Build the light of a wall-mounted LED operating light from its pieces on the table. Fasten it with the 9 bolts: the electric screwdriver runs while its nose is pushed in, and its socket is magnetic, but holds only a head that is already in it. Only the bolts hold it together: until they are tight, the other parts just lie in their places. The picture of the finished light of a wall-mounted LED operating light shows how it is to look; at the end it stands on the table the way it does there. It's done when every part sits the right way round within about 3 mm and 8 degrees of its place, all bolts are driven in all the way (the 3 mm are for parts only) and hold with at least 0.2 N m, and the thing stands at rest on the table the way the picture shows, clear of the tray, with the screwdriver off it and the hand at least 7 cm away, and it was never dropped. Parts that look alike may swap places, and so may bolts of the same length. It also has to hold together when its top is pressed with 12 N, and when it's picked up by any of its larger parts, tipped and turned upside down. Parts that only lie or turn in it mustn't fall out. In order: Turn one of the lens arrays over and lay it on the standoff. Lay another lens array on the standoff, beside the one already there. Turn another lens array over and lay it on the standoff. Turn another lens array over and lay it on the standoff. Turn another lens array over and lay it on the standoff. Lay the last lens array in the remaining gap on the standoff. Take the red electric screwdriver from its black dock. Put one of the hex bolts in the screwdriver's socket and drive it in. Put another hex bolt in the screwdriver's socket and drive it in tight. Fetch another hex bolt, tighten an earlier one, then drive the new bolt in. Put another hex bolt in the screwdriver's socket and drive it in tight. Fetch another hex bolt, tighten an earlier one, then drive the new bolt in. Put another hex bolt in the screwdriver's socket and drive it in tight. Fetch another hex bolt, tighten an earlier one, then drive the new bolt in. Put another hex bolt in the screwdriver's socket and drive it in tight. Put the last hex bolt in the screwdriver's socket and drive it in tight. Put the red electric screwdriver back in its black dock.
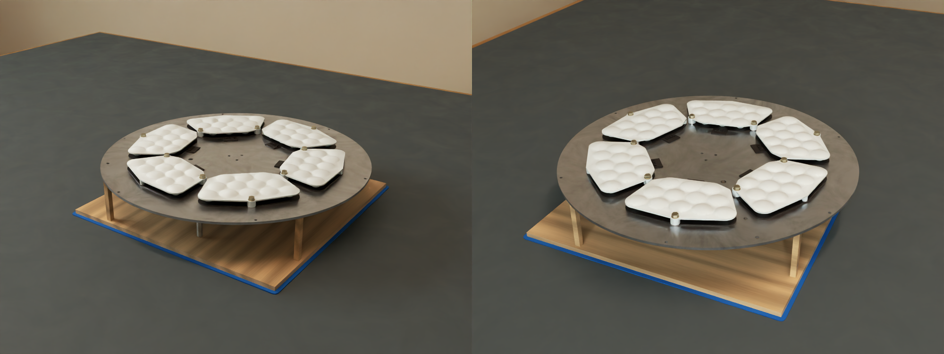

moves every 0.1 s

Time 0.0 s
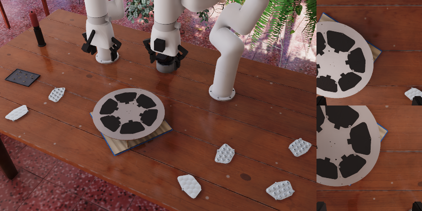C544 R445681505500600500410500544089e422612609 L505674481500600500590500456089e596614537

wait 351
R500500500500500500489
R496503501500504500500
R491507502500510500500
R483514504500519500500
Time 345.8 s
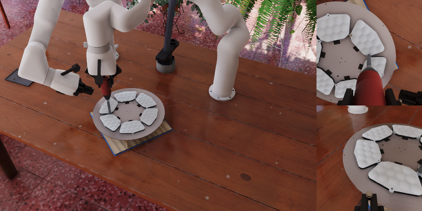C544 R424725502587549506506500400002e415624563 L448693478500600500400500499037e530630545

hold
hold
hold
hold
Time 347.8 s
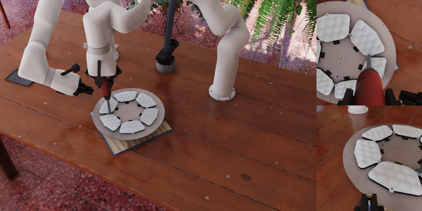C544 R424725502587549506506500400002e415623563 L447694477500600501400500498037e529630545

L500505500
hold
L501505500
hold
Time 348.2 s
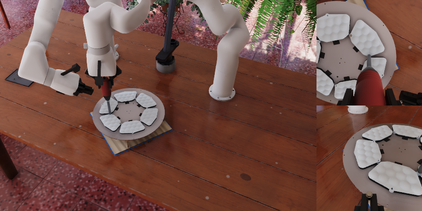C544 R424725502587549506506500400002e415624563 L447694477500600501400500499037e529630545

hold
hold
hold
L500505501
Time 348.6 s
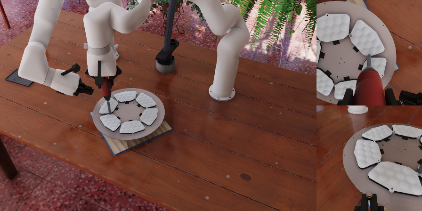C544 R424725502587549506506500400002e415624563 L448694477499600501400499499037e530630545

hold
hold
hold
hold
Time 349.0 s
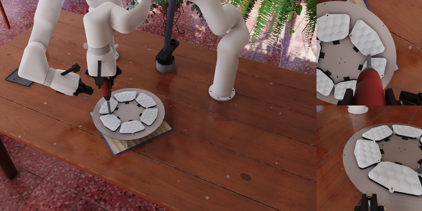C544 R424725502587549506506500400002e415624563 L448694478500600501400500498037e530630545

hold
hold
L500505501
hold
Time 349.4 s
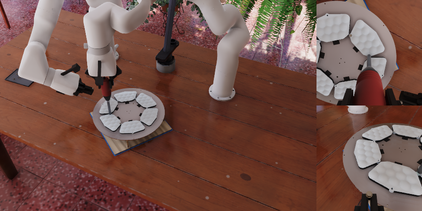C544 R424725502587549506506500400002e415624563 L448695478500600501400500498037e530630545

hold
L500506500
hold
L500504500
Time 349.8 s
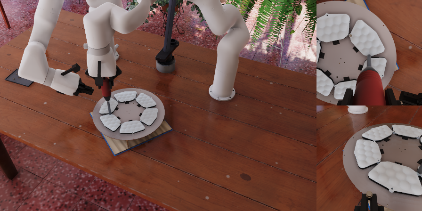C544 R424725502587549506506500400002e415624563 L447695477500600501400500498037e529630545

L500500500
L500497500
L501494500
L501491500
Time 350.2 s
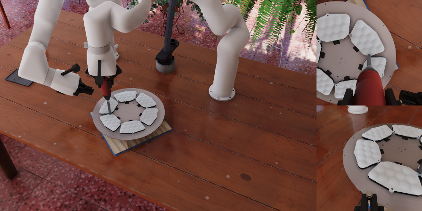C544 R424725502587549506506500400002e415624563 L448694478499600500400499498037e530629545

L501485500
L500483500
L500489500
L499493501
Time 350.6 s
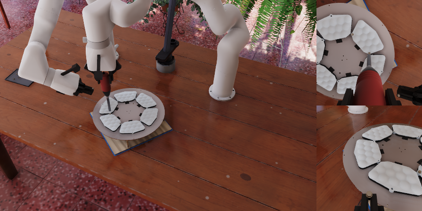C544 R424725502587549506506500400002e415624563 L448688478500600500400500499037e531628544

hold
L500498500
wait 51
L500497500
L500491501
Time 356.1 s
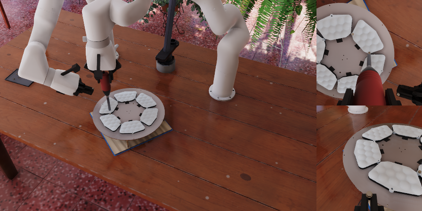C544 R424725502587549506506500400002e415624563 L448688478500600500400500499037e531628544

L498483502500499500500e499501499
L495471505500496500500
L490466512500492500500
L483468521500486500500
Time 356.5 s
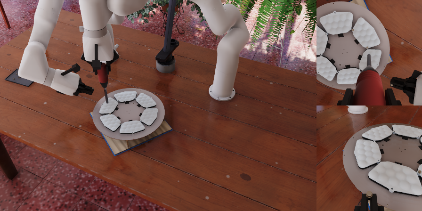C544 R424725502587549506506500400002e415624563 L446679480499600500400499494037e530628543

L477478531500481500500
L473490535500478499500
L471496534500476500500
L473500532501477500500
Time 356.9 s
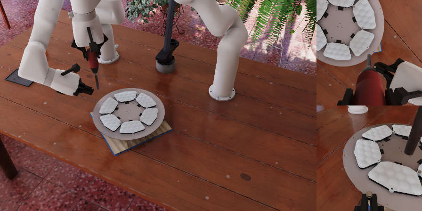C544 R424725501587549506507500400002e415623563 L435671494500600500408500461037e525633543

L478502527500482500500
L487504515500489500500
L493504507501494501500
hold
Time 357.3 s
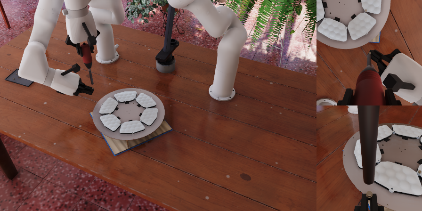C544 R424725502587549506507500400002e415623563 L428673502499600500417500444037e521637542

L499499500
hold
hold
hold
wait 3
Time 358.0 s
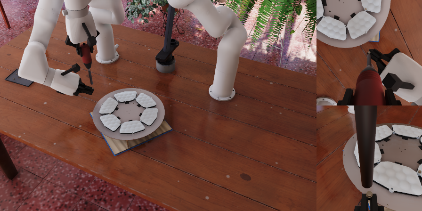C544 R424725502587549506506500400002e415623563 L428673502499600501417499444037e521637542

hold
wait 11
L501502500500501500500e499503504
L501506499500502500500
L500508499
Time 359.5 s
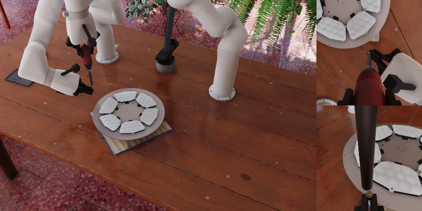C544 R424725502587549506506500400002e415624563 L428675502499600501416499445037e521637544

L500507498
L501505500
L500504500
L500502500
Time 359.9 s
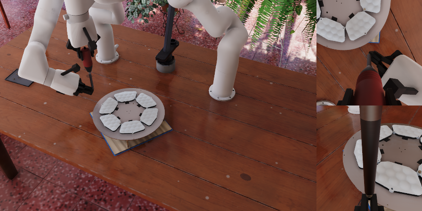C544 R424725502587549506506500400002e415624563 L428677502499600501416499446037e521638545

L500502500
hold
L500501500
hold
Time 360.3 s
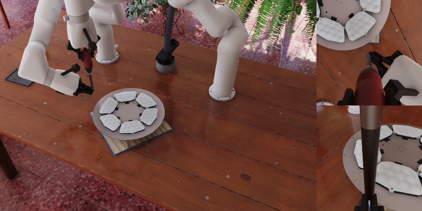C544 R424725502587549506506500400002e415624563 L428678502499600501416500445037e521638545

L500501500
hold
L500500500
L500500500
L500500500
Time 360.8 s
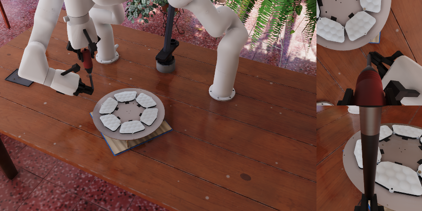C544 R424725502587549506507500400002e415623563 L428679502499600501416500445037e521638546

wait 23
R500500500500500500505
hold
hold
hold
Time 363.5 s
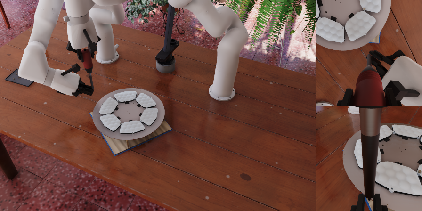C544 R424725502587549506506500400012e415624563 L428679502499600501416500445037e521638546

hold
L500500500
hold
R494500499 L505498499
